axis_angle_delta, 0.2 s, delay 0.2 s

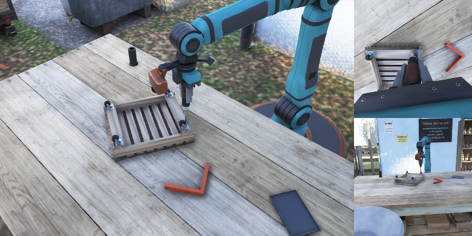R 626 -192 198, 0 1 -100, 27 96 1, 30. Base. Camera 1260 389 889, -52 -52 -68, -69 72 -1

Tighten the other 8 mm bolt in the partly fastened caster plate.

position: 0.0 0.0 -0.4; rotation: -0.41 0.91 -0.07 0.2; gripper: 0.0
base: 0.0 0.0 0.0
